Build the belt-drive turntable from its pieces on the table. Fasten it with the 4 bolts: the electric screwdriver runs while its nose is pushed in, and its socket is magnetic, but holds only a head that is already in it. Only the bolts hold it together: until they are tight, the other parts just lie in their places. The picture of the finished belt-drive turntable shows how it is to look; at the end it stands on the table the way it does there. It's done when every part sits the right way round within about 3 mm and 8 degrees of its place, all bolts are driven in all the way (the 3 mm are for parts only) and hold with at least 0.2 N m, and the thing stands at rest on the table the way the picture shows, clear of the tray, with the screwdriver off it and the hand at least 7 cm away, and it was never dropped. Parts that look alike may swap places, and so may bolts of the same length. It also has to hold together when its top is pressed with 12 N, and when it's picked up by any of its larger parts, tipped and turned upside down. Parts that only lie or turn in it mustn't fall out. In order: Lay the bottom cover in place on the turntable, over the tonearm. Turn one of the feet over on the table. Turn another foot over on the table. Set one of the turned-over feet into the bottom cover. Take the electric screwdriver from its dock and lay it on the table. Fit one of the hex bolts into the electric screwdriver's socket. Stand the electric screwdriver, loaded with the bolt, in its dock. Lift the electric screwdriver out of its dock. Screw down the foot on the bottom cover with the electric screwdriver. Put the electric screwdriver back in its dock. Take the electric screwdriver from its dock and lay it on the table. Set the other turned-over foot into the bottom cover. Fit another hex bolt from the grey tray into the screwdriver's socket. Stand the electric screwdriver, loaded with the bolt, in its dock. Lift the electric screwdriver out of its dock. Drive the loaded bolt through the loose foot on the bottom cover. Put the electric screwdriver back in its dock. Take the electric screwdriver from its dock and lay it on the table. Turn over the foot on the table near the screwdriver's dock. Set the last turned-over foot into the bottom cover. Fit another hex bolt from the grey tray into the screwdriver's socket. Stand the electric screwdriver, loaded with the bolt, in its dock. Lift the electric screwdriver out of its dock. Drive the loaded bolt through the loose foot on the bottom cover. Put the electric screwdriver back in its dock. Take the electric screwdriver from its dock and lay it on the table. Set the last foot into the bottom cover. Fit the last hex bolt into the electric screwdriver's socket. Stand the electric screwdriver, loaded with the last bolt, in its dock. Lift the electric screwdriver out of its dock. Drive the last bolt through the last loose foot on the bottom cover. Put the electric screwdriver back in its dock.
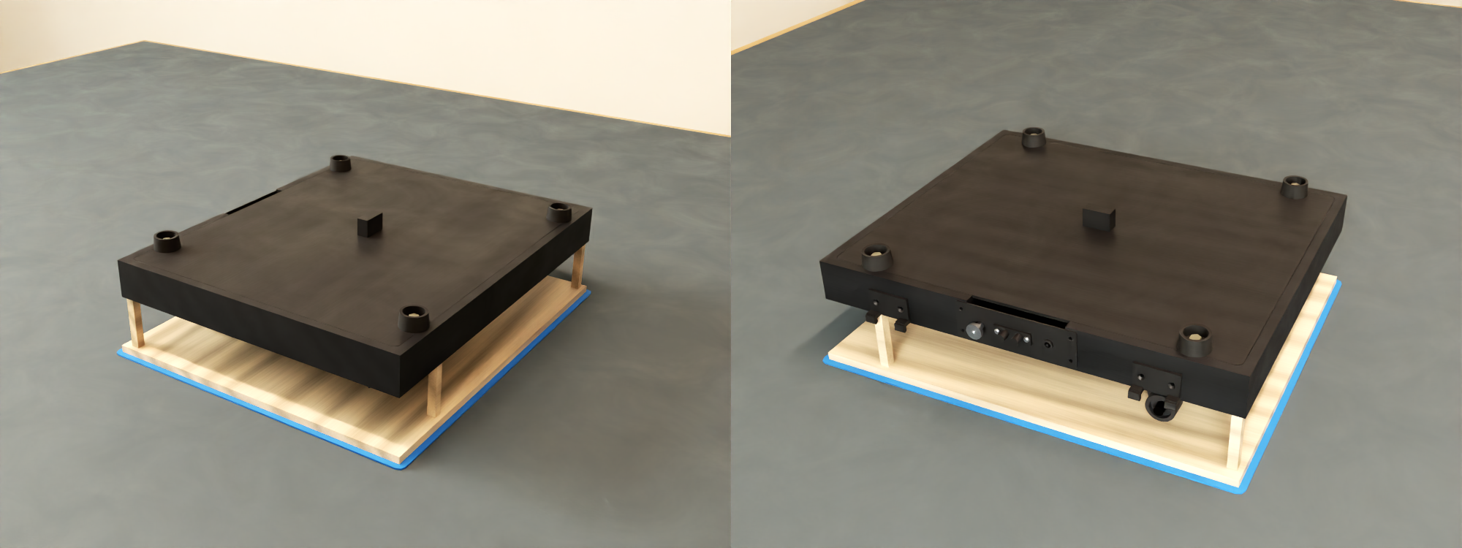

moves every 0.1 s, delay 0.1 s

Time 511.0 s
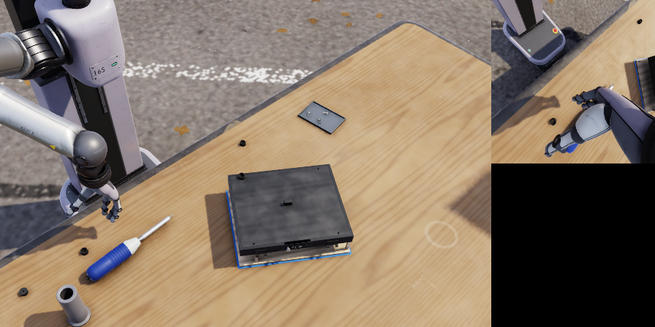C550 R420731408448578465571562534080t513490603i517586605m503590605r489590602e362655436

R520488482495556471500e470520497
R519486481498553470500e471520498
R518484481500550470500e473520500
R516483481503546471500
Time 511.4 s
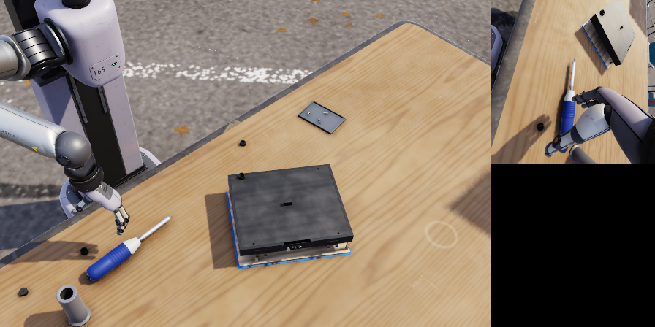C550 R426727403461592489592537484080t513490603i517586605m503590605r489590602e353661435

R514482482504542472500e477518501
R512481483505538474500
R510482484505533476500e481517501
R508484486505528478500
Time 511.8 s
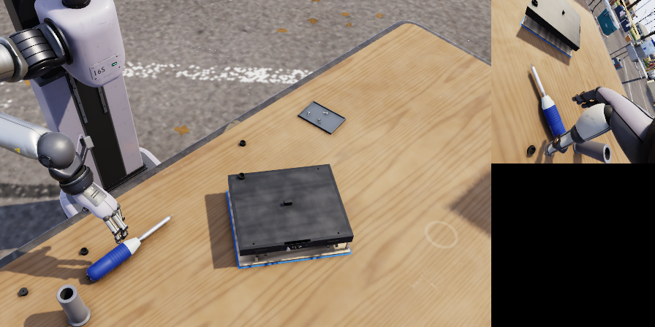C550 R431722398487599505584513447080t513490603i517586605m503590605r489590602e347666436

R506486488505523482500
R504488491504517485500
R503490494503512490500
R502494496502507493500
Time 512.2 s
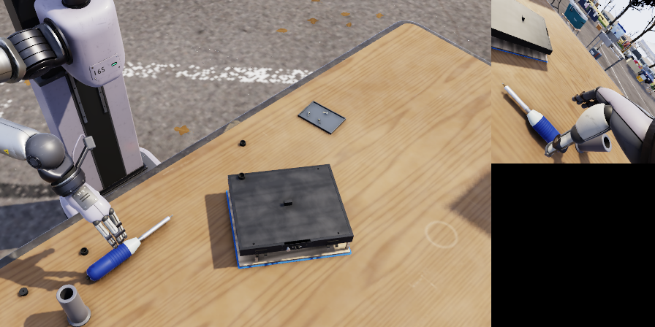C550 R433719394506599510572503431080t513490603i517586605m503590605r489590602e344669436

R501497499501504497500
hold
hold
hold
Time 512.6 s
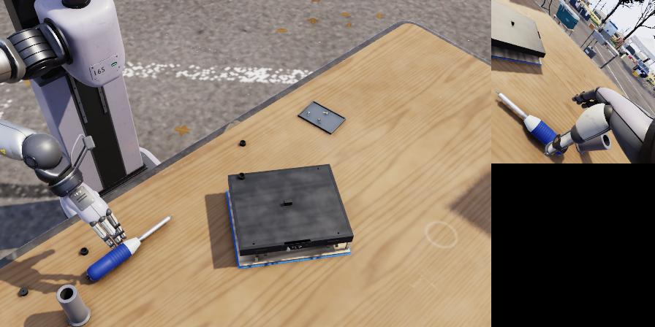C550 R433718394509599511570501428080t513490603i517586605m503590605r489590602e343669436

hold
hold
hold
hold
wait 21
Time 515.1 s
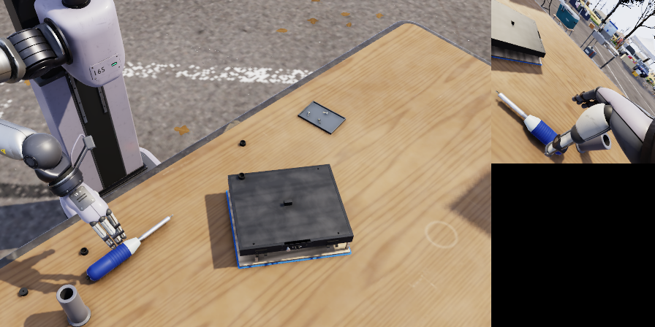C550 R433718394509599511570501428080t513490603i517586605m503590605r489590602e343669436

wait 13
Rt500503501i500499500m500496500r500496500
R501505501t500511501i500490500m500488500r500488500
R501511500m500487500r500488500
R500523500t499512500i501493499m500488500r500488500e500509497
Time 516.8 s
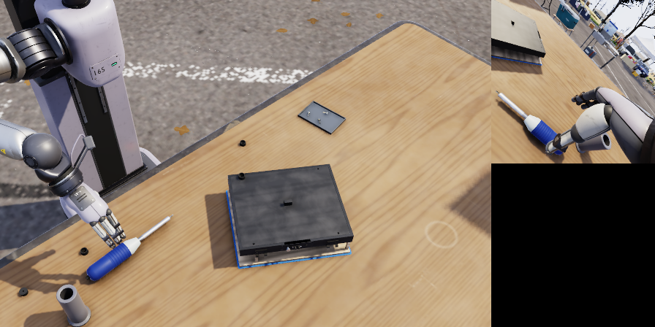C550 R433719394509599511570501428071t513497605i517578607m503582605r489582602e343669436

R499533500t499504500i501499499m500495500r500495500
R500543500t500505500i500498500m500497500r500496500
R500550500t500504500i500498500
R501550501t500510500i500494500m500497500
